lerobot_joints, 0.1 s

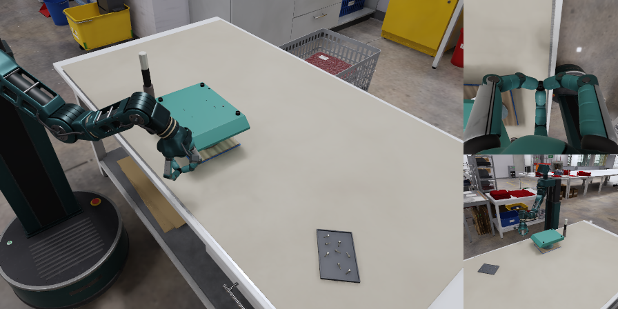R joints -34 47 74 17 -84 157, 540 354 86, 0 1 -100, -48 -88 0, 11, tips 0 -14 135, 12 7 135, -12 7 135. Torso joints 546. Base. Camera 1209 30 813, -59 45 -67, 60 80 1
{"j1.pos": -34.3, "j2.pos": 46.8, "j3.pos": 74.2, "j4.pos": 17.2, "j5.pos": -84.2, "j6.pos": 157.2, "grip.pos": 7, "thumb_x.pos": 0.0, "thumb_y.pos": -13.8, "thumb_z.pos": 135.4, "index_x.pos": 11.7, "index_y.pos": 6.8, "index_z.pos": 135.4, "middle_x.pos": -11.8, "middle_y.pos": 6.8, "middle_z.pos": 135.5, "t1.pos": 545.9, "forward.pos": 0.0, "left.pos": 0.0, "turn_left.pos": 0.0}

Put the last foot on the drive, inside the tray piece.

{"j1.pos": -34.4, "j2.pos": 47.0, "j3.pos": 74.2, "j4.pos": 17.4, "j5.pos": -84.5, "j6.pos": 156.9, "grip.pos": 0, "thumb_x.pos": 0.0, "thumb_y.pos": -9.8, "thumb_z.pos": 133.1, "index_x.pos": 6.8, "index_y.pos": -0.2, "index_z.pos": 130.4, "middle_x.pos": -7.8, "middle_y.pos": 0.8, "middle_z.pos": 131.4, "t1.pos": 545.9, "forward.pos": 0.0, "left.pos": 0.0, "turn_left.pos": 0.0}
